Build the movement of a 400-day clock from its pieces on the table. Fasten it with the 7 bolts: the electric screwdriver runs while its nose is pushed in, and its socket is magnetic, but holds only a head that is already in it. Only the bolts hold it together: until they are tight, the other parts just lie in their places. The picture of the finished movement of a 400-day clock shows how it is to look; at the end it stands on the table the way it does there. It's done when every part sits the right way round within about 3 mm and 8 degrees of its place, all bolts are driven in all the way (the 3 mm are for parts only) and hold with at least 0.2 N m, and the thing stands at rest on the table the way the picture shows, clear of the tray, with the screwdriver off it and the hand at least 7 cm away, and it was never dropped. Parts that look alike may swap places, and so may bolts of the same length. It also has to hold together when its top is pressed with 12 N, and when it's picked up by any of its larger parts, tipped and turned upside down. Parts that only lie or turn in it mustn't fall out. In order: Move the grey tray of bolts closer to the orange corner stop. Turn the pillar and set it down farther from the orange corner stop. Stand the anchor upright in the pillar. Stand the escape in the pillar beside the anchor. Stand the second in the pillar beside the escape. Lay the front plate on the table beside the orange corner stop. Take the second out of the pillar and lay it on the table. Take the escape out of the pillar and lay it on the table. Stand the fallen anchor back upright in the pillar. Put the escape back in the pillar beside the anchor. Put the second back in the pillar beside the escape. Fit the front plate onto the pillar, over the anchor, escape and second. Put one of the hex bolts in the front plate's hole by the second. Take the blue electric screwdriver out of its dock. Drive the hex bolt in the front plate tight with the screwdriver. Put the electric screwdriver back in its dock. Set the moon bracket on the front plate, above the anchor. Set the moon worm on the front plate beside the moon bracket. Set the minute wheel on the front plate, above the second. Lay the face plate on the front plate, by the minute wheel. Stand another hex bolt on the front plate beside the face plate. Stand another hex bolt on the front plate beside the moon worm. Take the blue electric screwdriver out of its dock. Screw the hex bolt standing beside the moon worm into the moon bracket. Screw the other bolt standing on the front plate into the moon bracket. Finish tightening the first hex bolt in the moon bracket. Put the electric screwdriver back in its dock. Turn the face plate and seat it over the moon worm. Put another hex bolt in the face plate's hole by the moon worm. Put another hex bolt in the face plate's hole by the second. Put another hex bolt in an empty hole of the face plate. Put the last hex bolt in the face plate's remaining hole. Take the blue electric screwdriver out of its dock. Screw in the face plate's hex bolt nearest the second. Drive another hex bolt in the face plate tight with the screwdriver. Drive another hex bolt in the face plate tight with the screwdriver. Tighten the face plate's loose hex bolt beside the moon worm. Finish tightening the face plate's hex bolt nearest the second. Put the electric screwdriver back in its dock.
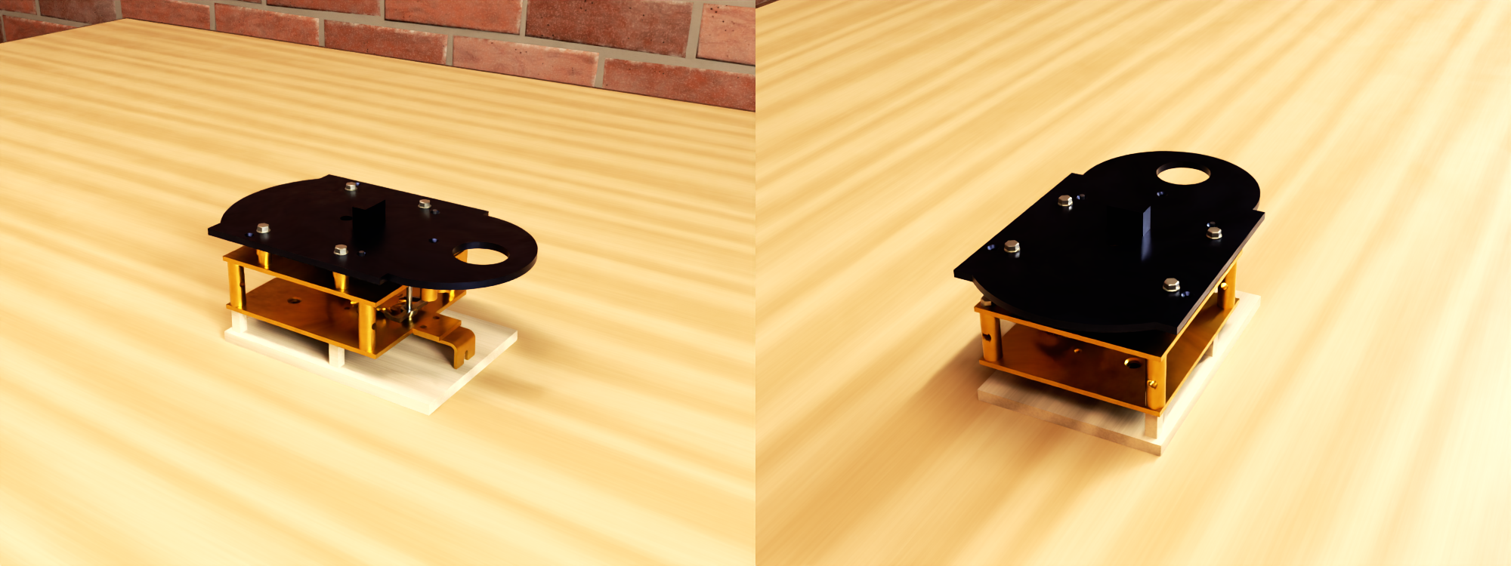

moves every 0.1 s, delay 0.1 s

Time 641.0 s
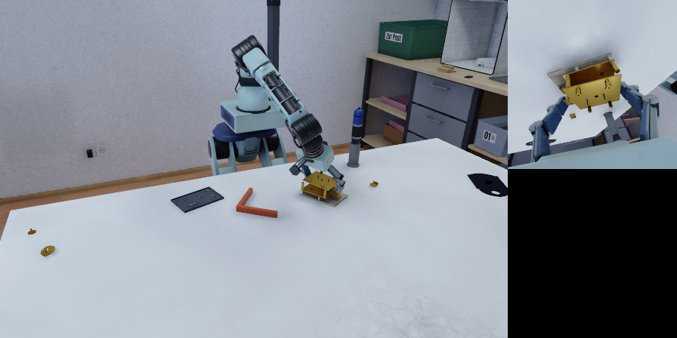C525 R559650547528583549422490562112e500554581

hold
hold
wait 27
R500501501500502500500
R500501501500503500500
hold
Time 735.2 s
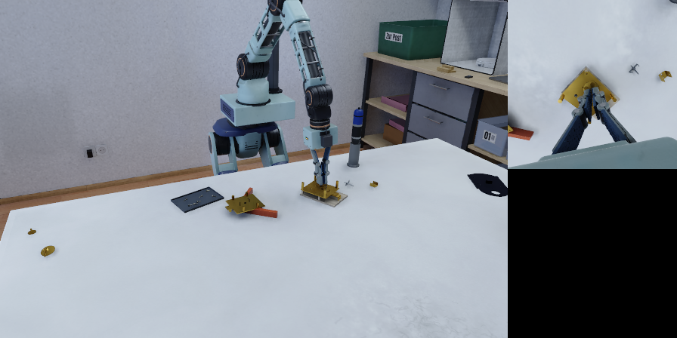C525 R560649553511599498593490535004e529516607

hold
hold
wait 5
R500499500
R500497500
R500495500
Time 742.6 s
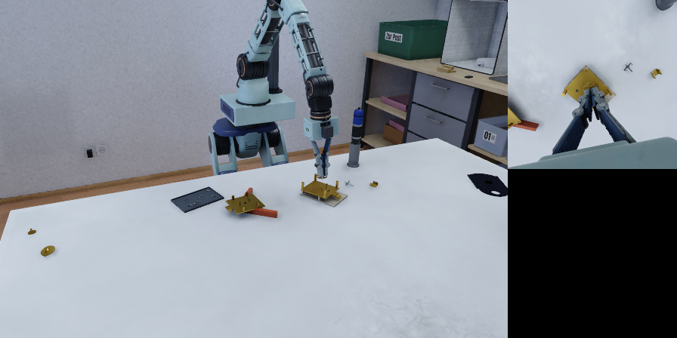C525 R560642553511599498593490535003e528512611

R496495508501500499500
R492491516502500498500
R488489524504500498500
R484487532506500497500
R482488537508501496500
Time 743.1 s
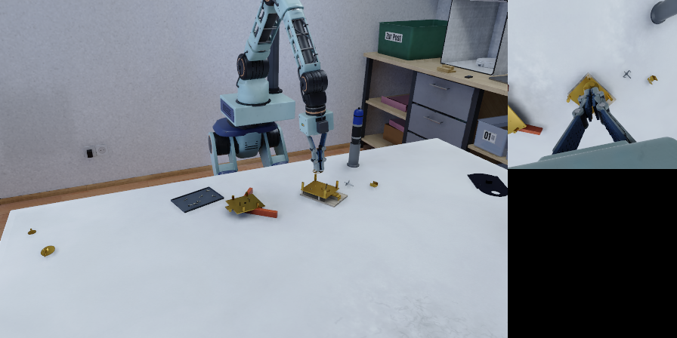C525 R557638559513599501593488534003e523508615

R482494538510501494500
R484502535512500493500
R489514526514500493500
R493523517514501493500
R498529507512501494500
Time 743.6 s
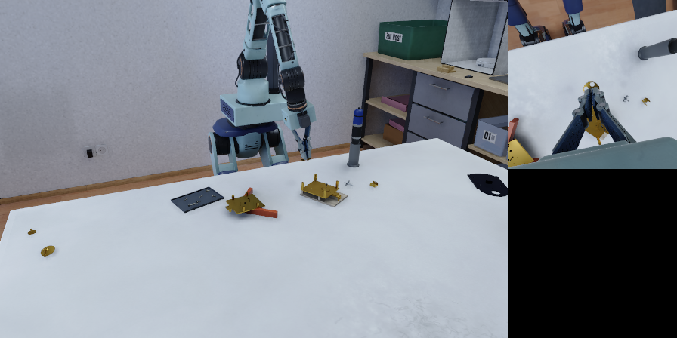C525 R548637578524595519591472530003e513504617

R501531501509501494500
R502527497505501496500
R501519498
R500512499500500500500
R500507499
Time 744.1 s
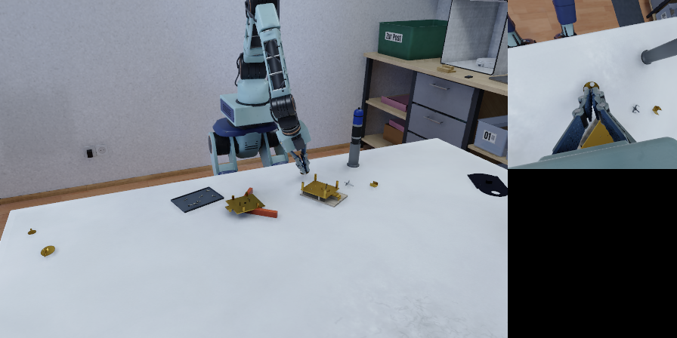C525 R548652578532589532589460523003e510517601

hold
hold
hold
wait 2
R500501500
R500502501
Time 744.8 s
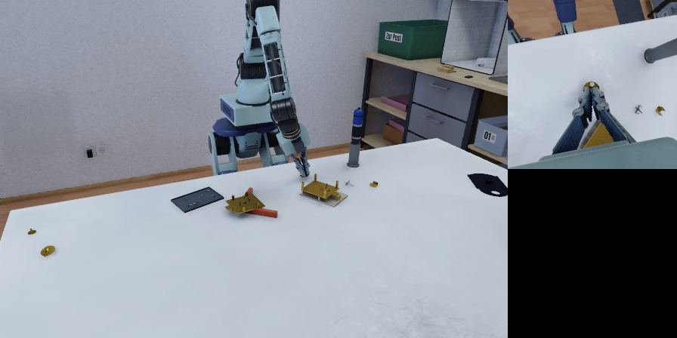C525 R548653578531589532589460523003e510518600

R500503501
R500503500
R501503500
R501504500
hold
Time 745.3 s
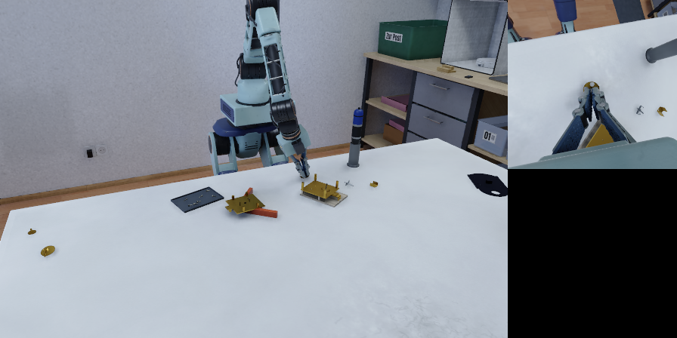C525 R548655578531589532589460523003e510519599

R500500500
hold
hold
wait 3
R500500500500500500514
R500500500500500500503
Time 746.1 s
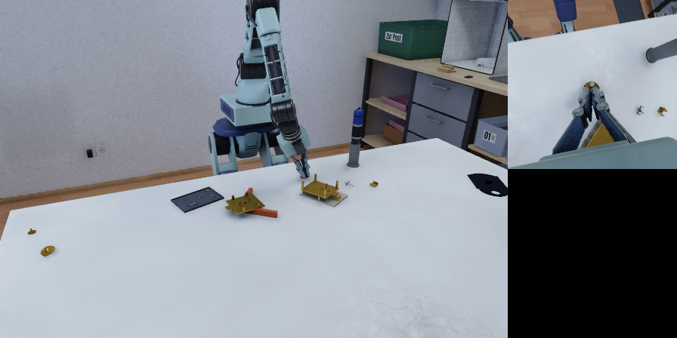C525 R548655578531589532589460523003e510519599

hold
hold
R500500500500500500507
hold
hold
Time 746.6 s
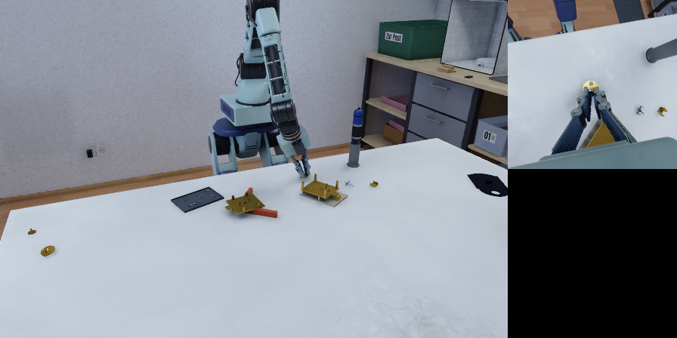C525 R548655578531589532589460523011e510519599

hold
hold
R500499500
R499498500
R498494498
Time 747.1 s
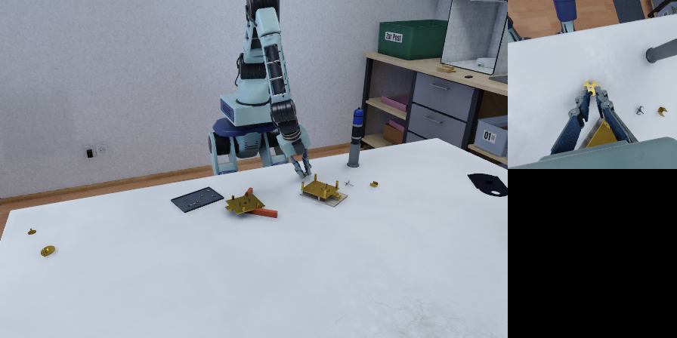C525 R548655578531589532589460523015e510519599

R497490497
R496487496
R495487495
R495489495
R497491496
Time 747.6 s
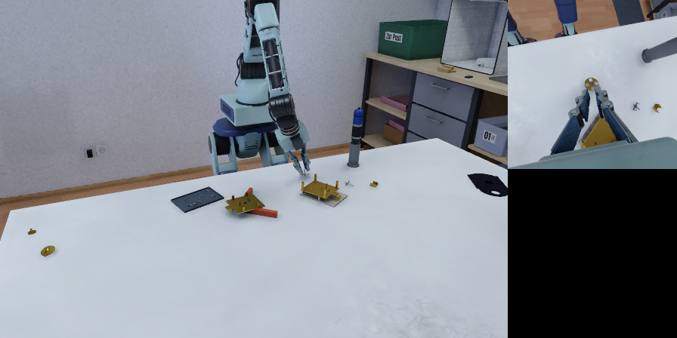C525 R546649577531589532589460524015e509516602

R498494498
hold
hold
hold
hold
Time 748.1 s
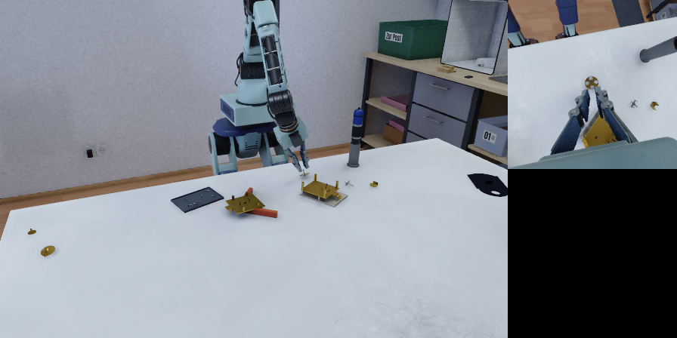C525 R545647576531589532589460524015e508515603

hold
hold
hold
hold
hold
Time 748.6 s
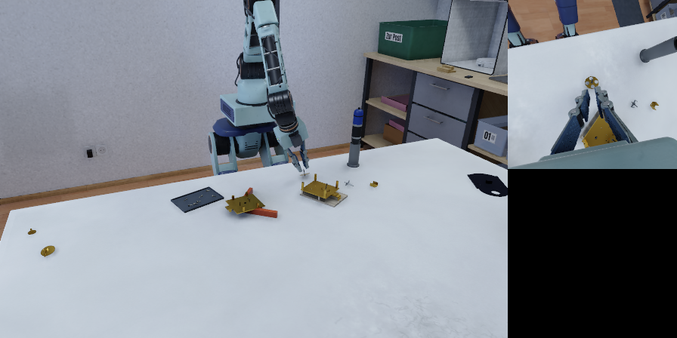C525 R545647576531589532589460524015e508515603

hold
hold
hold
hold
hold
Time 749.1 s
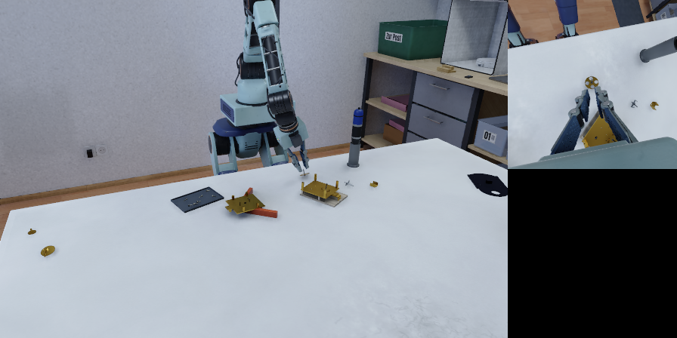C525 R545647576531589532589460524015e508515603

hold
hold
hold
hold
hold
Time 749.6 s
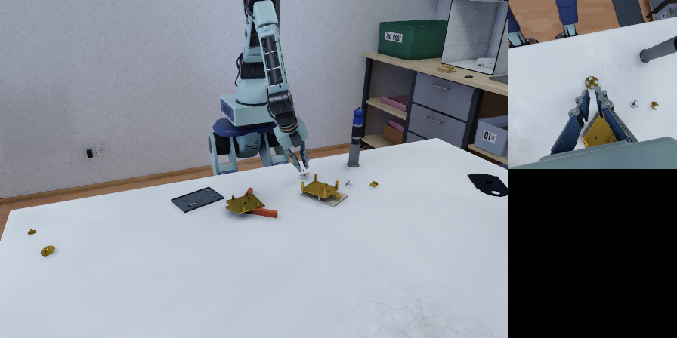C525 R545647576531589532589460524015e508515603

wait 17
R501497498500503502500
R503493496501507504500
R505487493502513507500
R507483490502519511500
R509481487502525514500
